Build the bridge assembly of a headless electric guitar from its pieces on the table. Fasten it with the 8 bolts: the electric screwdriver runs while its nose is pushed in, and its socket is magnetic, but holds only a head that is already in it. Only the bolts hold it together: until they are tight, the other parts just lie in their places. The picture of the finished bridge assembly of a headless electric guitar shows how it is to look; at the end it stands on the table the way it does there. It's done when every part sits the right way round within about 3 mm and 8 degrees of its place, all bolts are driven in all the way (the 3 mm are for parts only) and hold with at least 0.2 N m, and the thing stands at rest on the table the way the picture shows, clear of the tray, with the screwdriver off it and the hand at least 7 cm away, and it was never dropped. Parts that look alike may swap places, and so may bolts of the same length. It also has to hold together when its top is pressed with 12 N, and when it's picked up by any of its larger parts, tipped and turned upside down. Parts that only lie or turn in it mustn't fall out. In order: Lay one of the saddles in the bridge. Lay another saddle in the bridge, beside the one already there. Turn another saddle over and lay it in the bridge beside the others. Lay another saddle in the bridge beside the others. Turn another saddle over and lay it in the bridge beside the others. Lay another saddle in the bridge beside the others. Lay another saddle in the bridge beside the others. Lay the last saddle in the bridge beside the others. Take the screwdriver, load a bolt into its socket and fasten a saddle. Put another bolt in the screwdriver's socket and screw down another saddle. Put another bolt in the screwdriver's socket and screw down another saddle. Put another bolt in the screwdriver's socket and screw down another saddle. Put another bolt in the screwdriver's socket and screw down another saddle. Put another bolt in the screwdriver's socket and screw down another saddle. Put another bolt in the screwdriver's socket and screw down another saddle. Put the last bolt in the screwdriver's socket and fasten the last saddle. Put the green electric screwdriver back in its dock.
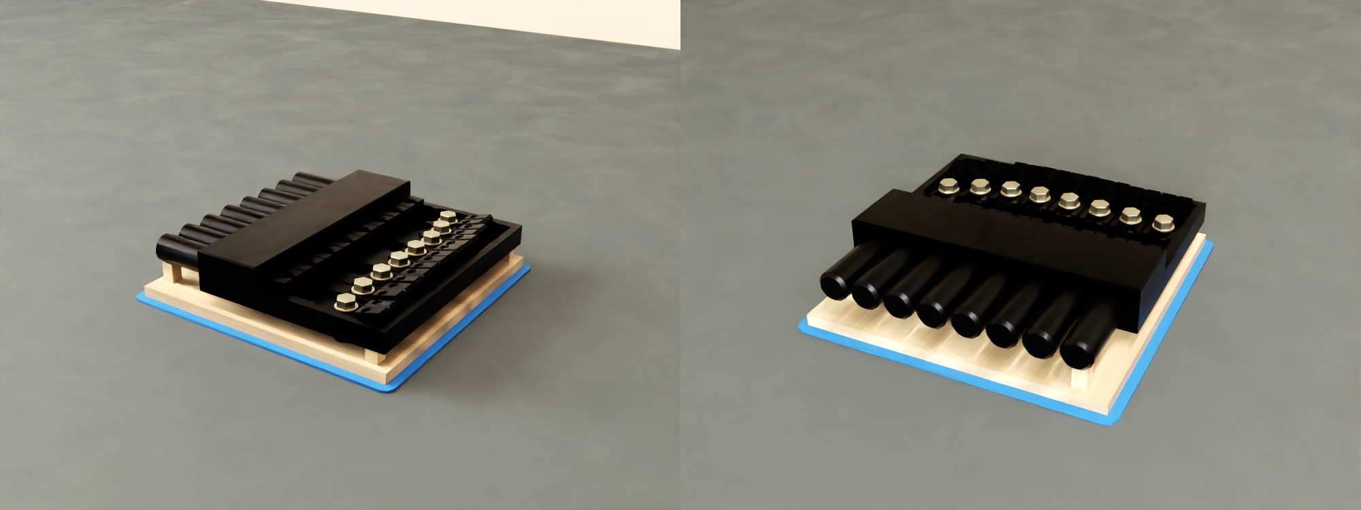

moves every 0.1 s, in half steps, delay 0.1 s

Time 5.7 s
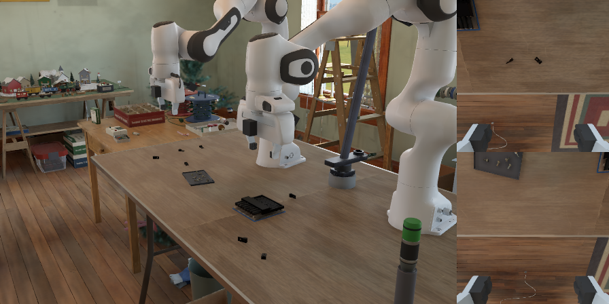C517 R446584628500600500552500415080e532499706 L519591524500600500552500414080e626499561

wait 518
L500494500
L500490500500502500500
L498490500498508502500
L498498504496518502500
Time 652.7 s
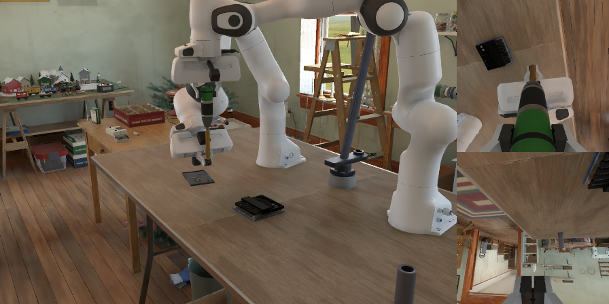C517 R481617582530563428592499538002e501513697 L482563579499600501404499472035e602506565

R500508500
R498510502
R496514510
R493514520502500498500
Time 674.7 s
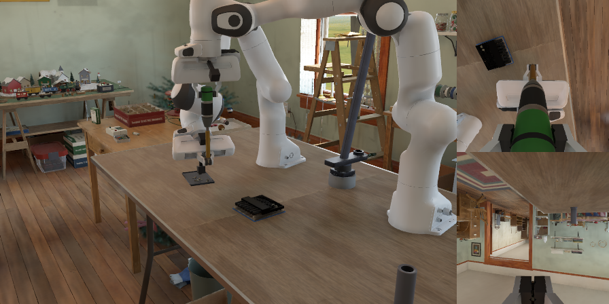C517 R481616580524539411596501526003e503513695 L482563579499600501404499472035e602506565

R502494500500512500500
R500494498500510500500
R500498500500508500500
R500498500
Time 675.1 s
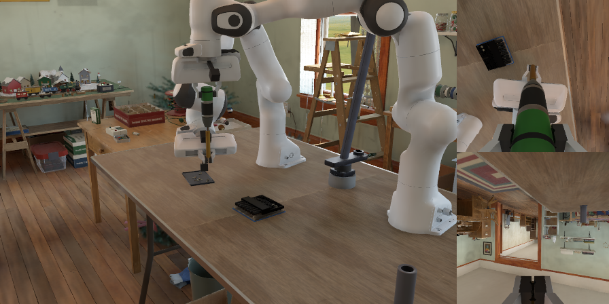C517 R481614580516539409598501518003e506511695 L482563579499600501404500472035e601506565

hold
hold
hold
hold
Re529490483
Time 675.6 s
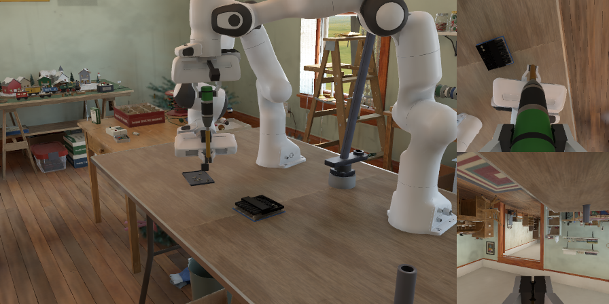C517 R481614580514539409599501516003e506511695 L482563579499600501404499472035e602506565

hold
hold
hold
L500498500
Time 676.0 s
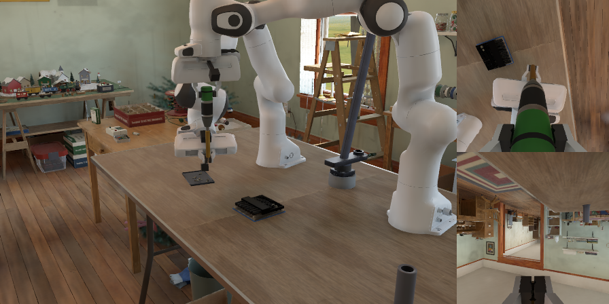C517 R481614580515539409599501516003e510510693 L482563579499600501404499472035e601506565

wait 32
R500500500500500500514
R500500500500500500509
hold
hold
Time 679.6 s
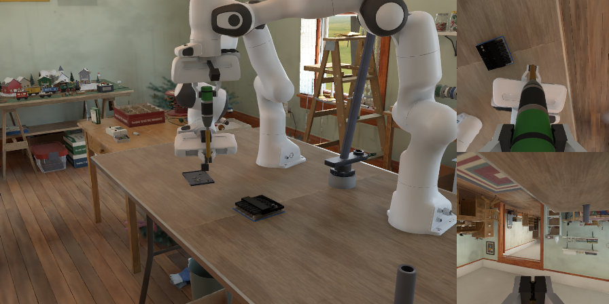C517 R481614580515539409599501516010e510510693 L482563579499600501404499472035e601506565

hold
hold
R498502504
R498504512
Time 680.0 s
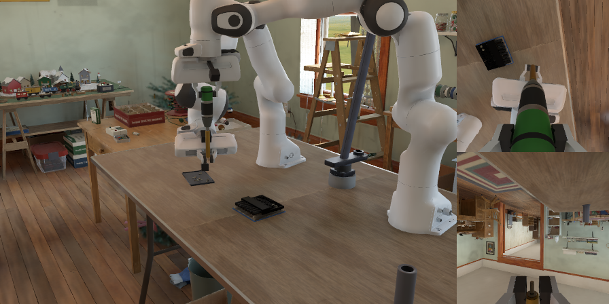C517 R481614580515539409599501516012e510510693 L482563579499600501404499472035e602506565

R495506526502500502500
R492512542506496508500 L502496500
R488520558513492517503 L510496502
R481530575521488527500 L524504505
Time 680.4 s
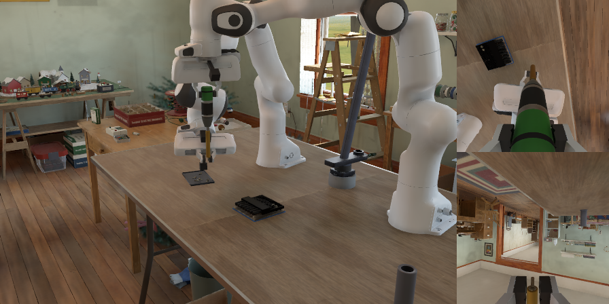C517 R480616587515542411598504518012e512508695 L482563579499600501404499472035e602506565

R474538587529484533500 L538516512
R474546593535480537496 L555534518
R478550595538474542500 L567548523
R482554597540470542500 L575560523
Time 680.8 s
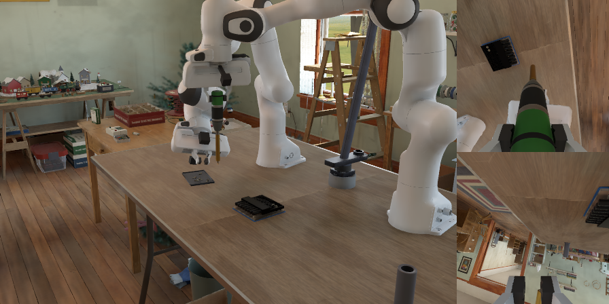C517 R475625605512563423591523534015e516506697 L491568582499600501404499472035e609503566

R484556599540470540500 L579564521
R484554599541468536500 L579566525498500498500
R482550599543464532500 L579568527
R478548599543462530500 L583568527
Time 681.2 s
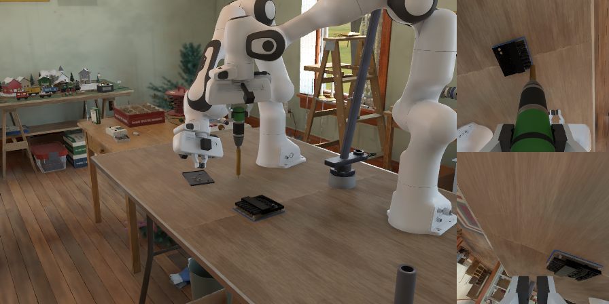C517 R471636627507585447572532562007e518505698 L507583588499600500404499472035e621499568

R478548599543462528500 L585564523500500498500
R478548599543460524500 L577560521
R480548597541460520500e493508484 L567558517
R482548591537464516500 L553550514
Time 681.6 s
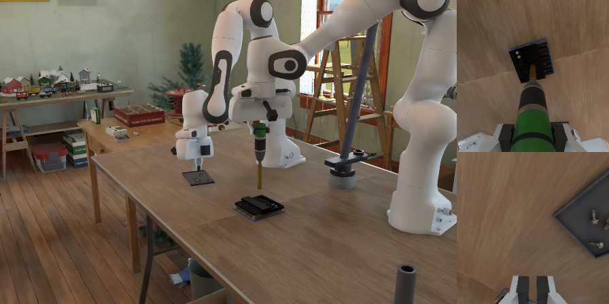C517 R467646647502597477544520587007e516505698 L524597592499600500404499472035e631498570

R483546579533468513500 L540540512
R486544559526476509500 L522526509
R489536536518484505500 L510514504
R493526516510492502500 L502506502
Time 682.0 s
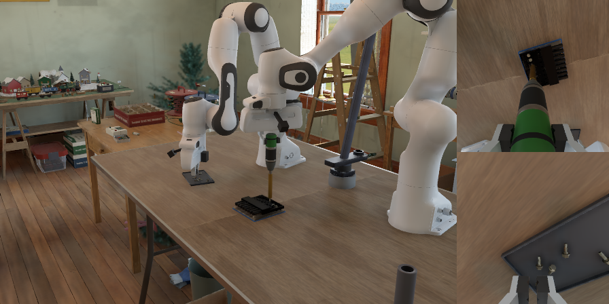C517 R463655662498600498523503597007e514508693 L531605594499600500404499472035e634498571

R498516504
hold
R500502500
hold
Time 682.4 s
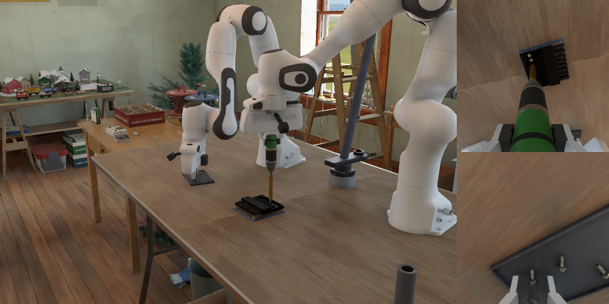C517 R463658663497600501521500598007e511511689 L531605595500600500404500472035e634498571

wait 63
R500504500 L500500500
R498508500 L500502500
R498512502 L502506502
R498514500 L502508502
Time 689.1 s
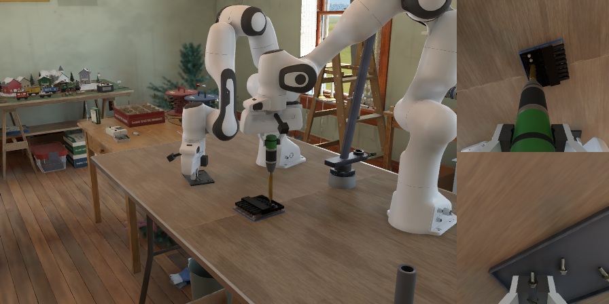C517 R463659663497600501521500598007e511511689 L531606595500600500404500472035e633498571

R500512500 L500506500
R500510498 L500504500
R500506500 L500502500
R500504500
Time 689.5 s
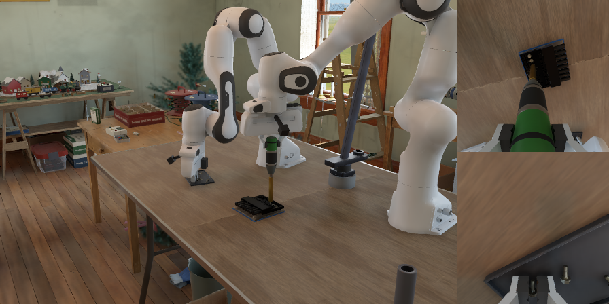C517 R463661663497600501521500598007e508513688 L532608595500600500404500472035e633498571

hold
R500500500500500500493
hold
hold
hold
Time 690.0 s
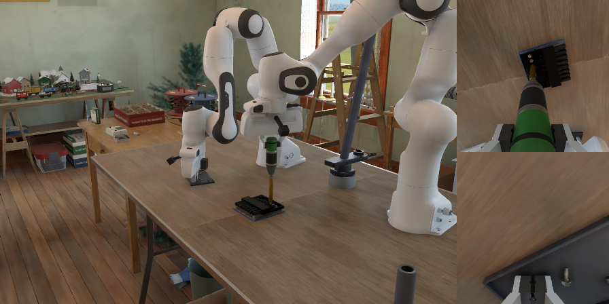C517 R463662663497600501521500598003e508513687 L532608595500600500404500472035e632498571

hold
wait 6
Re477500531
hold
R500500502
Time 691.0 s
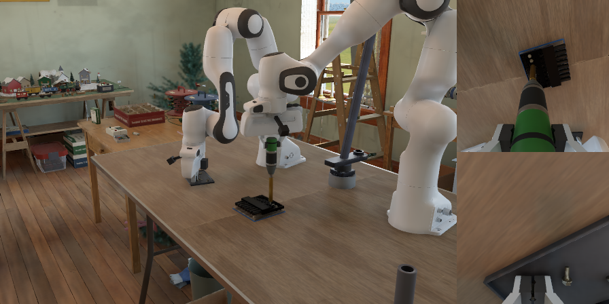C517 R463662663496600501521499598003e507513689 L532608595500600500404500472035e632498571

L500500500
hold
R500500498
hold
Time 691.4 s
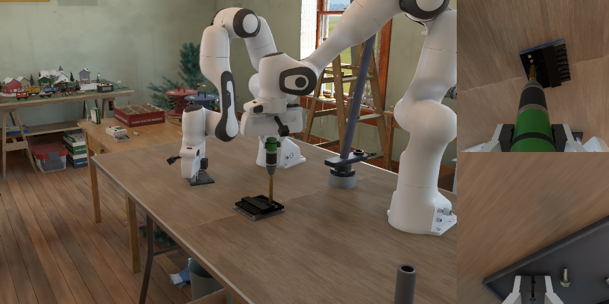C517 R463662664497600501521500598003e505513692 L532608595500600500404500472035e632498571

hold
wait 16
L498500500
L498502500
L500504500
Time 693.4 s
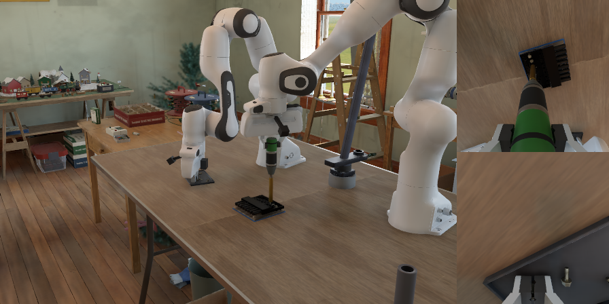C517 R463662663497600501521500598003e505513691 L532608595500600500404500472035e632498571

hold
L500502500
hold
hold
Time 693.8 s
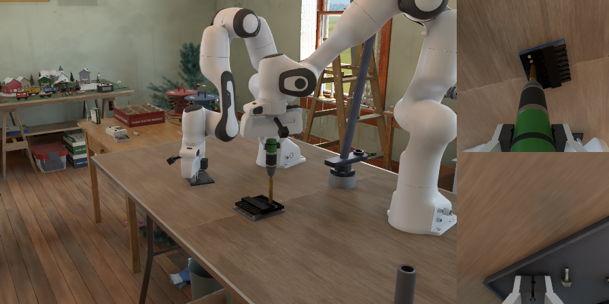C517 R463662663497600501521500598003e505513691 L532609595500600500404500472035e631498571

hold
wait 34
R500498500
R502492498 L500504500
R502480494498502500500 L500508500
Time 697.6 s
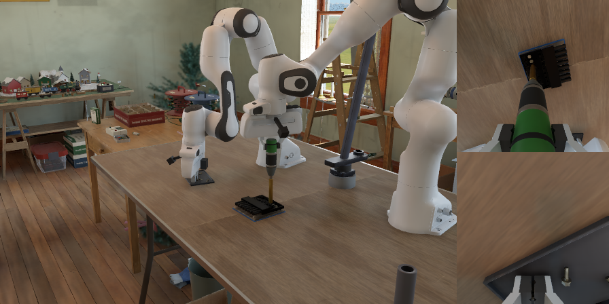C517 R463661663497600501521500598003e505513691 L532609595500600500404500472035e631498571

R500466488496504498500 L502510502
R503452478490508494500 L502510500
R510440462484512491500 L502510500
R512428450479516487500 L500510498
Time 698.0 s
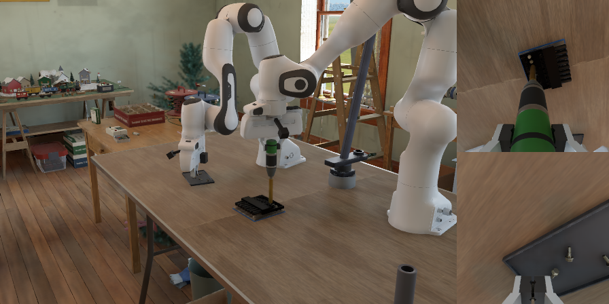C517 R463653660499600496526504597003e509509697 L532610595500600500404500472035e631498571

R512420440475518483500
R513420426469522479500
R520426413467524475500
R522434405465526471500
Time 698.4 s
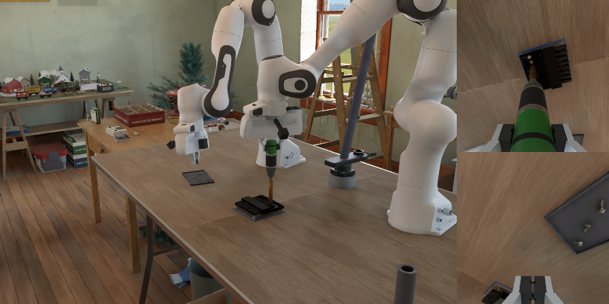C517 R466637646508597476541519589003e520503704 L531610595500600500404500472035e630498571

R524440401463526466500 L500510498
R522448399463526462500
R520454397462526460500 L500510500
R520460397462526458500 L500510500498500500500
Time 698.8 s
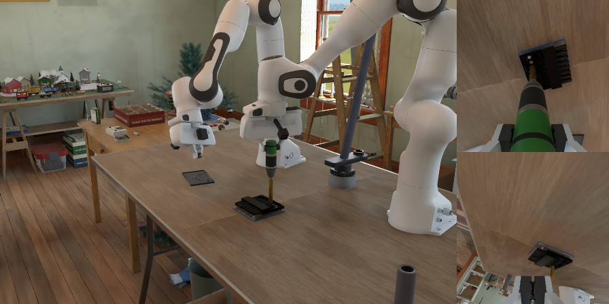C517 R471626626523584450563526573003e524502703 L531610595500600501404500472035e630498571

R520464397462524456500 L500510500
R522476397464520454500e443524484 L502512500
R522490397466520453500
R522504401468516453500
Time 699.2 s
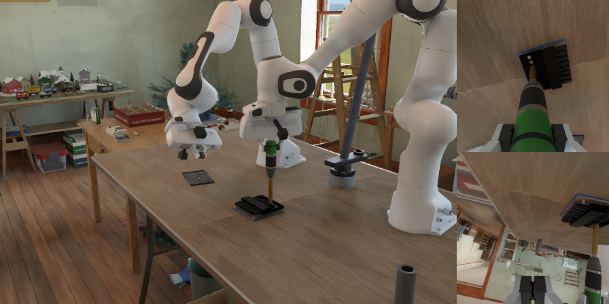C517 R475619604535559427581520555003e516505701 L531610595500600500404500472035e630498571

R522512405468514455500
R521514417473510463500 L502512498
R521512433481508471500
R516508453489504482500
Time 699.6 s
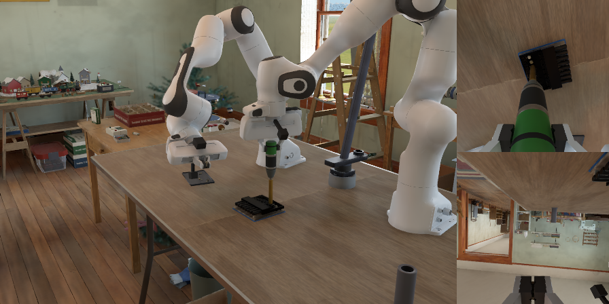C517 R480621586541532415589504545003e499515696 L531611595500600500404500472035e630498571

R511504470 L502510500
R505500486498502498500
R502500494
hold
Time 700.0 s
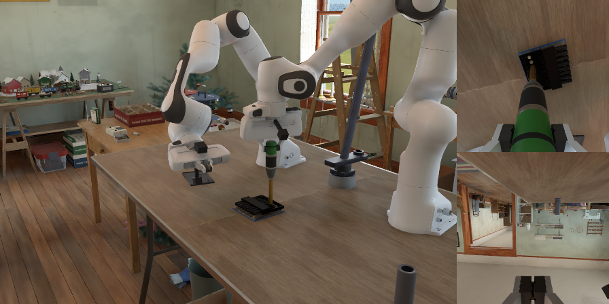C517 R482622580542526413590501543003e494520694 L531611595500600500404500472035e630498571

hold
R500500500
hold
hold
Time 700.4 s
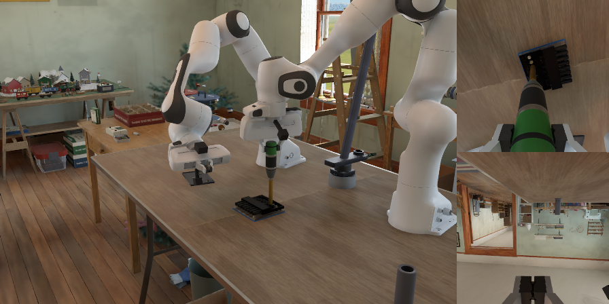C517 R482622580542526413590501543003e494520693 L531611595500600500404500472035e630498571

hold
hold
hold
hold
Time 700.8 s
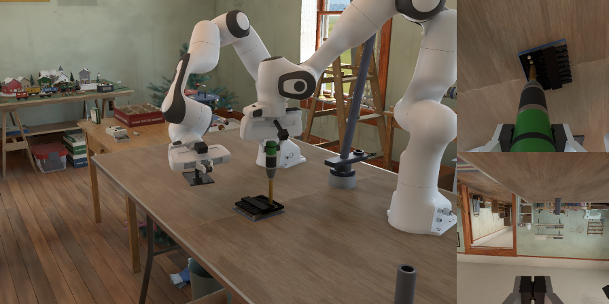C517 R482622580542526413590501543003e494520694 L531611595500600500404500472035e630498571

hold
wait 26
L502506500
L500502500
L500498500
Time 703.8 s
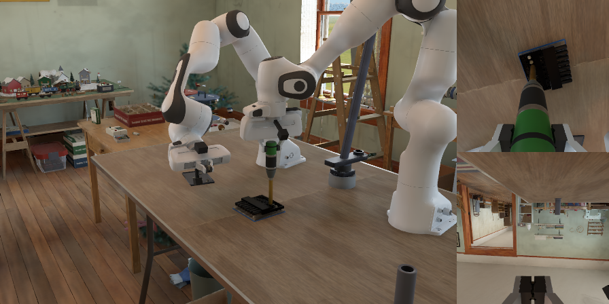C517 R482622580542526413590501543003e494520694 L531611595500600500404500472035e630498571

L500492498
L498482498
L494470498
L482448495
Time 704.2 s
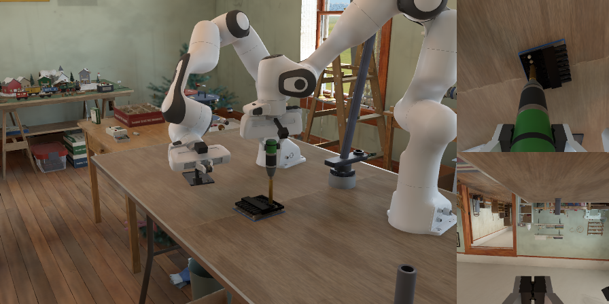C517 R482622580542526413590501543003e494520694 L531609595500600500404500472035e631498571

L472436491
L457426486
L447420482
L437422477
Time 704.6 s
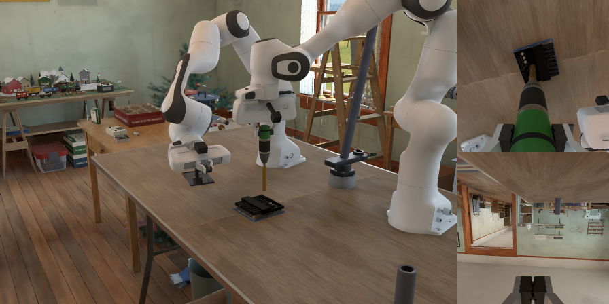C517 R482622580542526413590501543003e494520694 L524595592500600500404500472035e633498571

L431428477
L425432479
L421428481
L421430477
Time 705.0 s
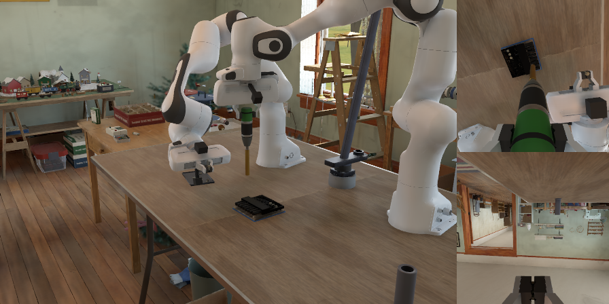C517 R482622580542526413590501543003e494520693 L510580588501600500404501472035e626499569

L421434473
L421444477
L421454483
L431470483
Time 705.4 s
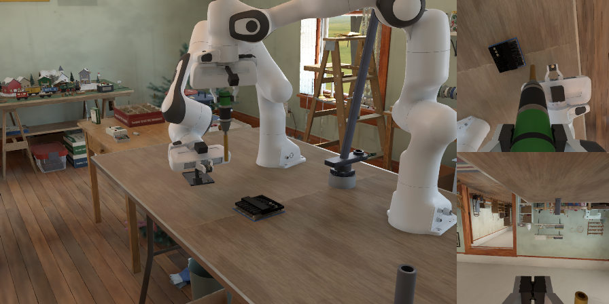C517 R482622580542526413590501543003e494520694 L493567583501600500404501472035e613502567

L443482482
L461494486498502502500
L476500493
L490500500
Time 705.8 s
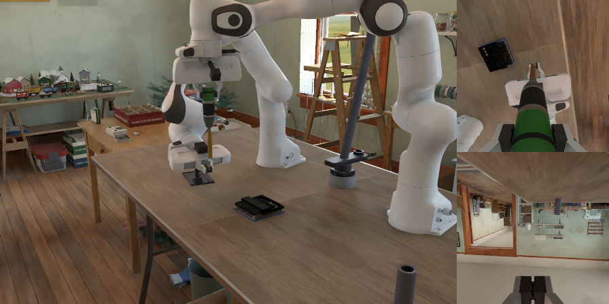C517 R482622580542526413590501543003e494520694 L482564580500600499404500472035e601506565

hold
hold
hold
L500498500
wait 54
R500498498500496500500
R500496496502490500500
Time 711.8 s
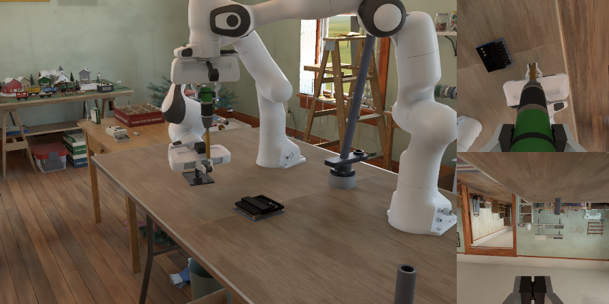C517 R482622580542526413590501543003e494520693 L481564580500600499404500473035e600507565

R500494498502484500500
R500494498502480500500
R498494498500478500500
R500494498500478500500
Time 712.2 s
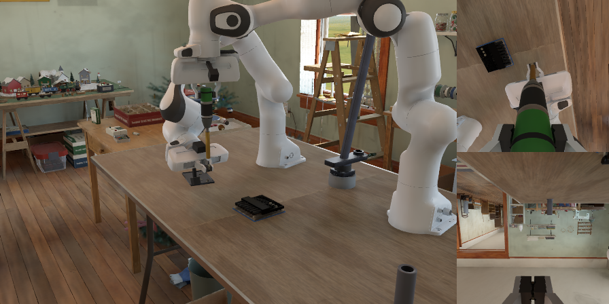C517 R482621580551527418585500553003e494521693 L481564580500600499404500473035e600507565

R498494500500480500500
R500492500498478500500
R500492500496478498500
R500492498496478496500
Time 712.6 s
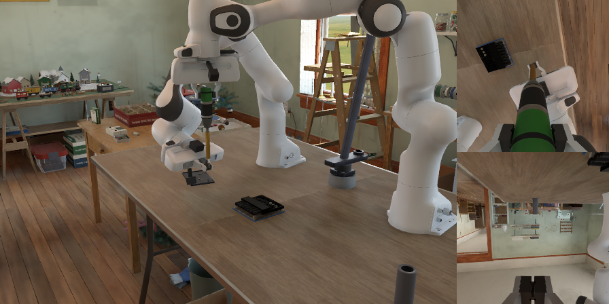C517 R482619579563527427575500566003e491523692 L481564580500600499404500473035e600507565

R500494498496478496500
R498492500496480498500
R498490502498484498500
R500488500498486498500
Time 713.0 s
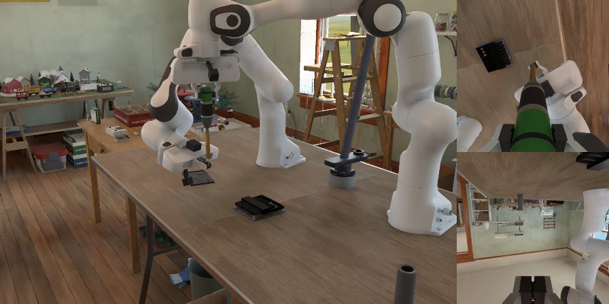C517 R482618579575524438564500577003e488528690 L481564580500600499404500473035e600507565

R500490500498486500500
R500492500500486500500
R500490500500486500500
R502492498500488500500
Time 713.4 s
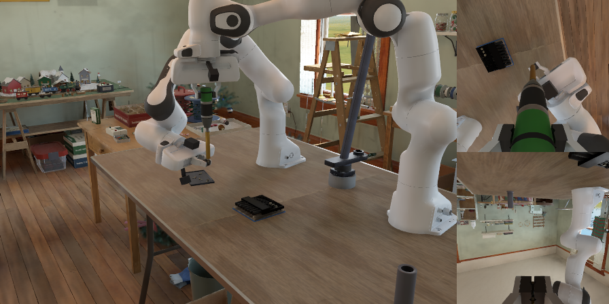C517 R481616579581523446556501583003e487530689 L481564580500600499404500473035e600507565

R500494498500490500500
R500494498500492500500
hold
hold
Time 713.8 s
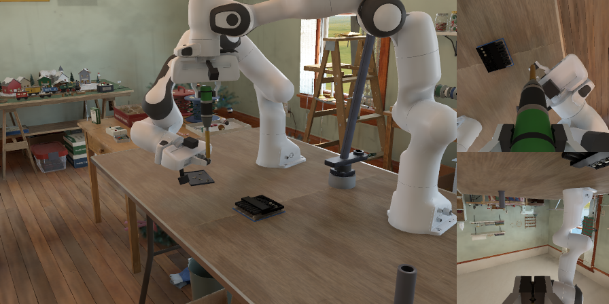C517 R482615579585523452549500587003e486532688 L481563580500600498404500473035e600507565

hold
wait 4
R498498502498506498500
R496500502498510498500
R496504500500510500500
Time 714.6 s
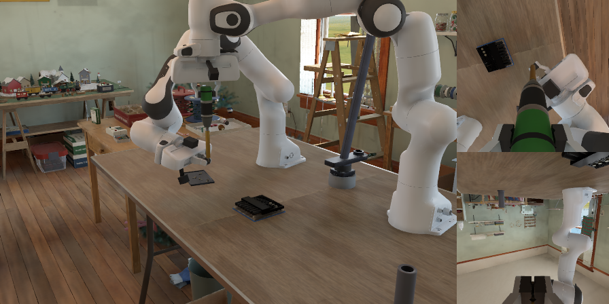C517 R482614579584523451550501587003e486531688 L481564580500600499404500473035e600507565

R500500496500506500500
R502500498500500500500
R502500502500496500500
R504500504500494500500
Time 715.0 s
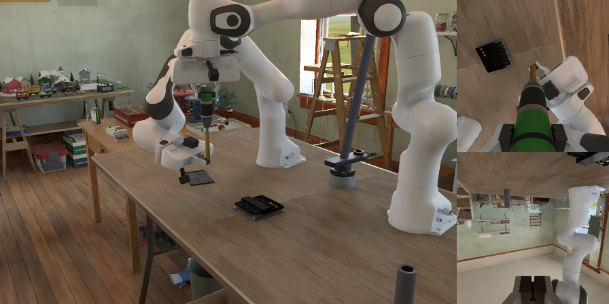C517 R481615579582522448554501584003e486530689 L481564580500600498404499473035e601507565

R502500504500494500500
R498500502500498500500
R496500502500504500500
R498498500
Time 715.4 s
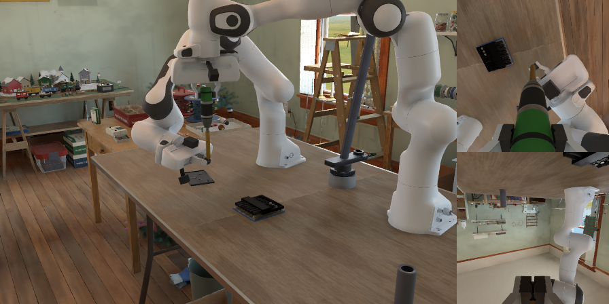C517 R482615580584523450551501586003e486531689 L481564580500600499404500473035e600507565

R500496498
hold
hold
hold
